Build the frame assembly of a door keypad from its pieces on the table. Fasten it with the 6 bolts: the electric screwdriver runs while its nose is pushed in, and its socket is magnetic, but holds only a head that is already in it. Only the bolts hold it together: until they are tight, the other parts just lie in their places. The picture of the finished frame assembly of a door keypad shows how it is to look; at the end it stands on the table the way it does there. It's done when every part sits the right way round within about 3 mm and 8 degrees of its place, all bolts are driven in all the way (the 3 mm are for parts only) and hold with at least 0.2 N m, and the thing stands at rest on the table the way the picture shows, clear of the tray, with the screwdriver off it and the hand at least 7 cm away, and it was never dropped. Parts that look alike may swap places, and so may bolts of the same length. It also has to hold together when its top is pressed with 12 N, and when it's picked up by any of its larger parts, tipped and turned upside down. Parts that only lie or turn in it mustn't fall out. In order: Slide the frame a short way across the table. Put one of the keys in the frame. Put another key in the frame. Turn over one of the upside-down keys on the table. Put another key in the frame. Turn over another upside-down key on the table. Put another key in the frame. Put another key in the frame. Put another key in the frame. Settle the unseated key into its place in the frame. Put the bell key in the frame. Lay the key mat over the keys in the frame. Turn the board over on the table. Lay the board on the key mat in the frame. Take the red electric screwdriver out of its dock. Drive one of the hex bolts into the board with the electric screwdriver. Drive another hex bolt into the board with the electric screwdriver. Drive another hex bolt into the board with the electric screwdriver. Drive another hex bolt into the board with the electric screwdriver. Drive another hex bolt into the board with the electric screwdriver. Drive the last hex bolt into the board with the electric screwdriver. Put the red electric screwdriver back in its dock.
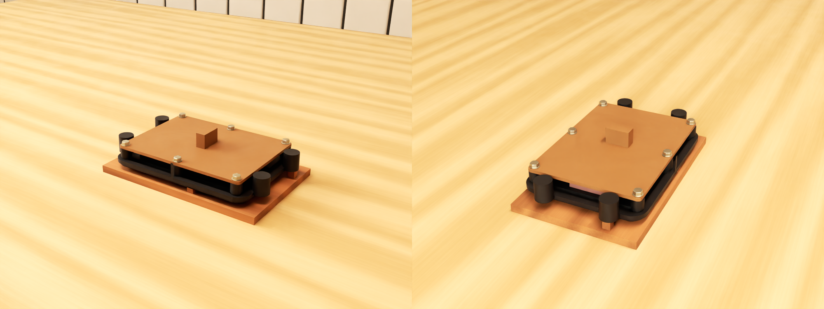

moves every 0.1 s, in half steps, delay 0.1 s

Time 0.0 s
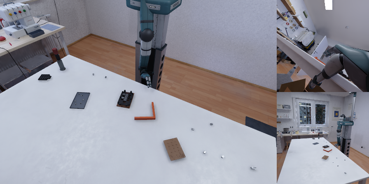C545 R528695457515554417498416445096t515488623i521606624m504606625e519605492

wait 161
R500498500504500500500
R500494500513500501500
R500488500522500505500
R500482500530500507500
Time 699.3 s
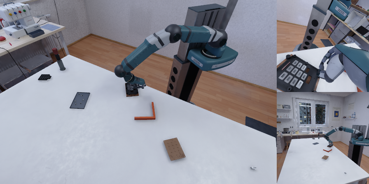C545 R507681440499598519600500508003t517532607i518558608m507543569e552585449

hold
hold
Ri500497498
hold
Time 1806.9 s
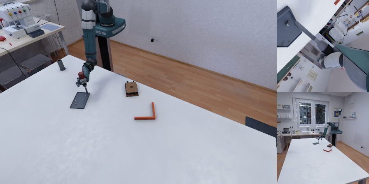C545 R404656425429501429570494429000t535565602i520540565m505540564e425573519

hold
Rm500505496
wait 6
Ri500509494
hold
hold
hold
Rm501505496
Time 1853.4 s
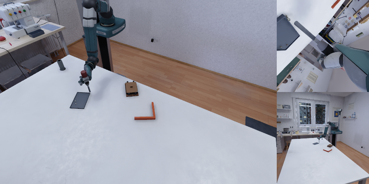C545 R408655427431503428572495431000t535565602i520540564m506540563e427569520

hold
hold
Rm500506496
hold
hold
Rm499506496
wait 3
Ri501509494
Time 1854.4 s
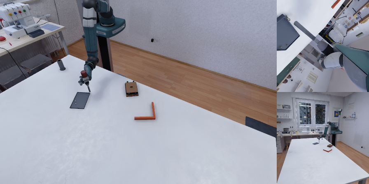C545 R408655427431503428572495431000t535565602i520540564m505540563e427569520

hold
hold
hold
Rm501505496
hold
hold
hold
hold
Rm500505497
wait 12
Ri501509495
hold
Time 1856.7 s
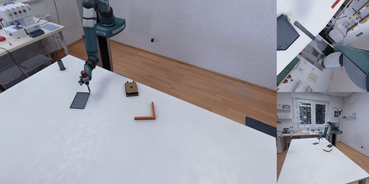C545 R408655427431503428572495431000t535565602i520540564m505540564e427569520

Rm500505496
Ri501509494
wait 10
Ri502509494
hold
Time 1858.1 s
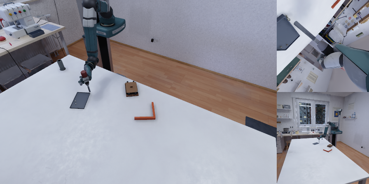C545 R408655427431503428572495431000t535565602i520540565m505540564e427569520

hold
hold
hold
Ri501509494
hold
hold
hold
hold
hold
hold
Ri501509494
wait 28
R501500496504500499500m500504496
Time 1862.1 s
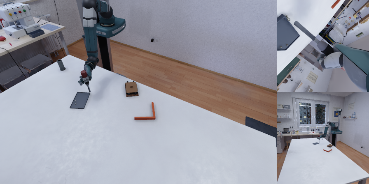C545 R408655427431503428572495431000t535565602i520540565m505540564e427569520

R500500487512500498500
R498500477520500497500
R499504466526500495500
R500506462532500493500
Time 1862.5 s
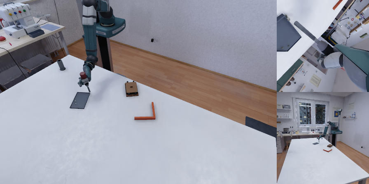C545 R407656423431511429572501431000t535565602i520540564m505540563e427568521

R500508462534500494500
R500508464534500494500
R503510465534500494500
R503512467534500494500
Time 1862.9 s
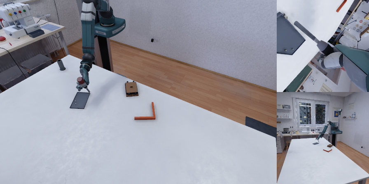C545 R406659415431530434572516433000t535565602i520540564m505540563e428565522

R504514469534500494500m501505497
R502516470534500494500
R505518471534500494500
R505520473534500494500m500505497
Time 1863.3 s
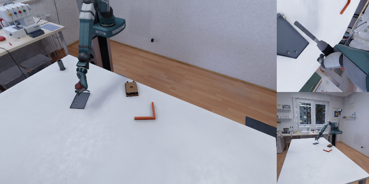C545 R406664408433548443573530439000t535565602i520540565m506540564e427568520

R506522475534500494500
R505522477532500495500
R506522481530500496500i500509494
R506520485526500495500
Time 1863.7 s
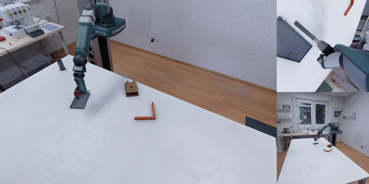C545 R406669403435562457574542448000t535565602i520540565m506540564e427579516

R504514488520500497500
R504508492512500498500
R504504499506500498500
Ri502509493m500504496
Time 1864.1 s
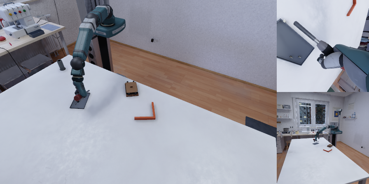C545 R406673401436568465575547454000t535565602i519540565m506540564e427592514

hold
R502496499
hold
hold
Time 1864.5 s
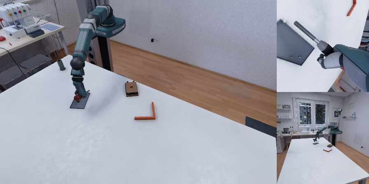C545 R406673402436568465575547454000t535565602i520540564m505540563e427593514

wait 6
Ri501509494
hold
hold
Ri502509494
hold
hold
hold
hold
Rm500505497
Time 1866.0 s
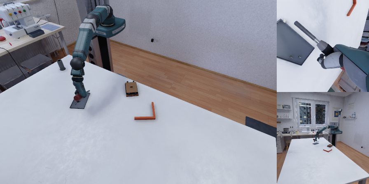C545 R406673402436568465575547454000t535565602i521540564m505540564e427593514

Ri501509494
hold
hold
hold
hold
Ri501509494
hold
hold
hold
Rm500505496
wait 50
Rm501506496
hold
hold
Ri500509494
hold
hold
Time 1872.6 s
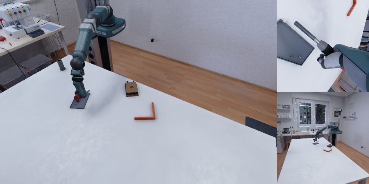C545 R406673402436568465575547454000t535565602i520540565m506540564e427593514

Ri501509494
Rm500505496
hold
Ri502509494
Rm500505496
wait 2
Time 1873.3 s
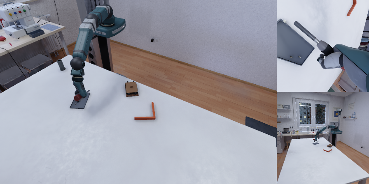C545 R406673402436568465575547454000t535565602i520540565m506540564e427593514

hold
hold
hold
hold
hold
hold
hold
Rm499505496
hold
hold
hold
hold
Rm501505496
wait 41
Rm499506497
hold
hold
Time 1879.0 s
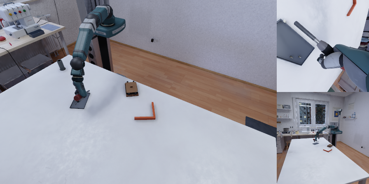C545 R406673402436568465575547454000t535565602i520540565m505540564e427593514

Rm500505496
hold
Rm501505496
hold
R500492506491502499500
R496484512482504498500
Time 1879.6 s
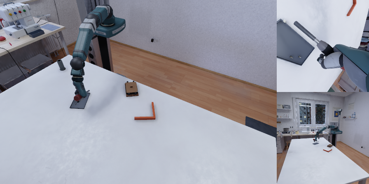C545 R406673402436568465575547454000t535565602i520540565m505540564e427593514

R493474522476506498500
R492472526470508498500
R491472529467510497500
R490472531467508497500
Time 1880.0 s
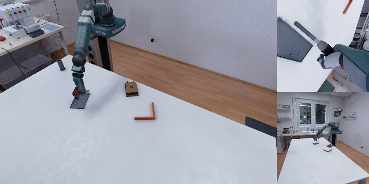C545 R404668405434561456573537442000t535565602i520540565m505540564e426577517

R490474533465508497500
R489478536465508497500
R490482537465508497500m500505496
R490482537465506497500
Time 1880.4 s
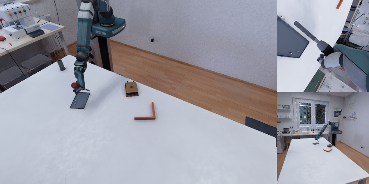C545 R402662412432550446569518430000t535565602i520540565m505540564e426566521

R490484537465506497500
R489488540465506495500
R489490540465506497500
R490492539467504497500
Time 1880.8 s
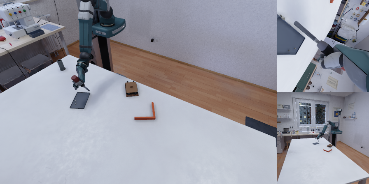C545 R400659420431536438566497425000t535565602i520540564m505540564e424564523

R492494537470504498500
R493496530474502498500
R495502521482502498500
R496510512489502500500
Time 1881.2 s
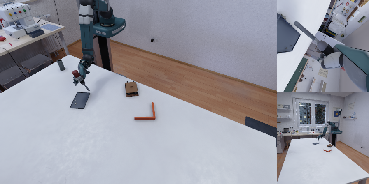C545 R398657428429523433564479426000t535565602i520540564m505540564e423567522

R498514505
R499518503498500501500
R501510502
hold
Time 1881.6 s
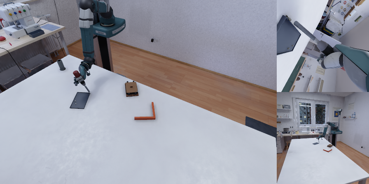C545 R398660429429519432563475427000t535565602i520540564m505540564e422571520

hold
hold
R500500500
hold
Rm501505496
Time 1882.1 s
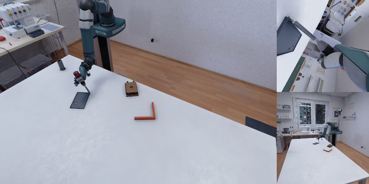C545 R398660429429519432563475427000t535565602i520540564m505540564e422572520

hold
hold
hold
Rm500505496
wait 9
Rm499505497
hold
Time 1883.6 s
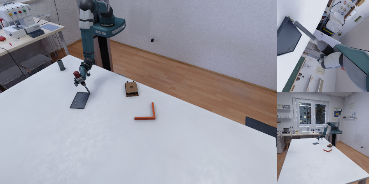C545 R398660429429519432563475427000t535565602i520540564m506540563e422572520

hold
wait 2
Rm501505496
hold
hold
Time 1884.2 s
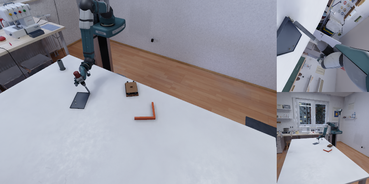C545 R398660429429519432563475427000t535565602i520540564m505540564e422572520

hold
hold
hold
hold
hold
hold
hold
hold
hold
hold
hold
hold
hold
hold
hold
hold
hold
hold
hold
Rm500505497
hold
hold
hold
hold
hold
hold
hold
hold
Rm500505496
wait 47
Rm501505497
hold
hold
hold
hold
hold
hold
Rm500505496
hold
hold
hold
Rm499505497
hold
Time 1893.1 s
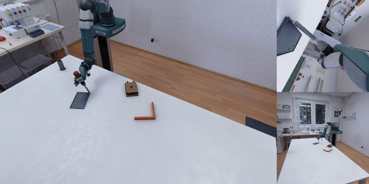C545 R398660429429519432563475427000t535565602i520540564m506540563e422572520

hold
hold
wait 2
Rm501505496
hold
